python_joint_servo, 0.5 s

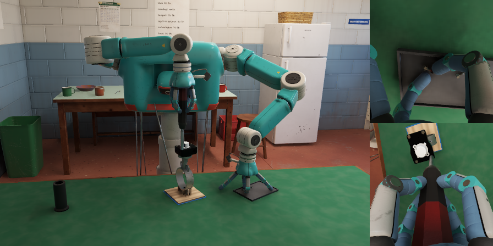R joints 96 22 -69 81 96 -94 115, 436 20 335, 0 2 -100, 81 -58 -1, 21, tips 0 -17 122, 18 0 122, 0 18 122, -16 0 123. L joints 60 52 -95 97 -111 56 -122, 399 267 2, 0 0 -100, -99 11 0, 8, tips 0 11 111, 94 0 110, 0 -11 111, -96 0 108. Torso joints 506. Base. Camera 1522 -62 587, -96 8 -27, 8 100 1
right.servo_j([1.673, 0.378, -1.209, 1.420, 1.671, -1.632, 2.005])
right.gripper.move(0.021)
right.move_thumb(0.000, -0.017, 0.122)
right.move_index(0.018, 0.000, 0.122)
right.move_middle(0.000, 0.018, 0.122)
right.move_ring(-0.016, 0.000, 0.123)
left.servo_j([1.050, 0.905, -1.657, 1.689, -1.934, 0.978, -2.123])
left.gripper.move(0.008)
left.move_thumb(0.000, 0.011, 0.111)
left.move_index(0.094, 0.000, 0.110)
left.move_middle(0.000, -0.011, 0.111)
left.move_ring(-0.096, 0.000, 0.108)
torso.move(0.506)
base.move(0.000, 0.000, 0.000)

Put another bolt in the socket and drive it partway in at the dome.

right.servo_j([1.666, 0.375, -1.214, 1.418, 1.669, -1.628, 2.004])
right.gripper.move(0.006)
right.move_thumb(0.000, 0.001, 0.112)
right.move_index(-0.012, 0.006, 0.102)
right.move_middle(0.001, -0.012, 0.103)
right.move_ring(0.012, 0.007, 0.105)
left.servo_j([1.049, 0.900, -1.658, 1.682, -1.935, 0.978, -2.124])
left.gripper.move(0.010)
left.move_thumb(0.000, 0.009, 0.112)
left.move_index(0.096, 0.000, 0.108)
left.move_middle(0.000, -0.010, 0.112)
left.move_ring(-0.096, 0.000, 0.109)
